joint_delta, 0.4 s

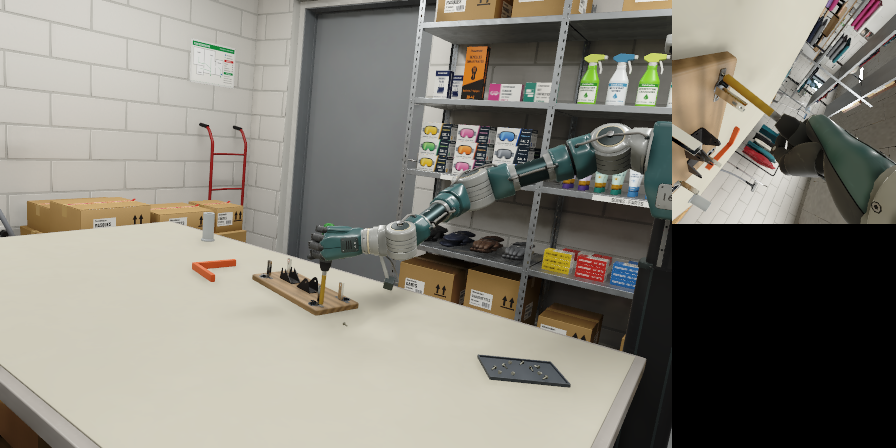R joints 35 62 -49 65 -18 -60 17, 537 -698 143, -19 -97 -13, 98 -18 -9, 0, tips 35 64 103, 20 38 67, 6 36 67, -9 33 63, -22 31 60. Torso joints 700. Base. Camera 1483 64 420, -79 -58 -18, -60 79 9

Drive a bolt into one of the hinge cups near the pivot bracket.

R501507500514503492485500t499501499i501508488m500508493r499511492l500509489
